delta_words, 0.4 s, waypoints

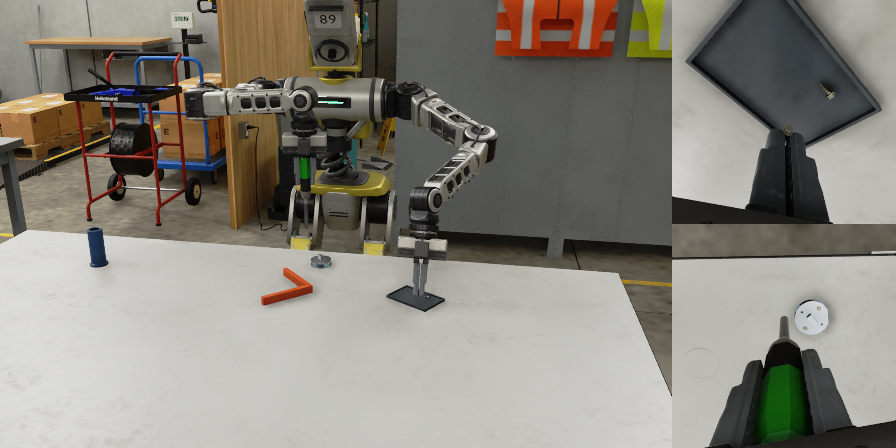R -84 471 1698, 0 100 0, 100 0 -1, 27. L 185 659 1417, -9 94 -33, 99 3 -16, 2. Base. Camera 697, 0 33 94, 100 1 0

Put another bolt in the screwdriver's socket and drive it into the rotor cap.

R up 1 close 27 L left 31 up 9 away 47 tipaway 7 ccw 16 tipleft 15 open 1 B500500500
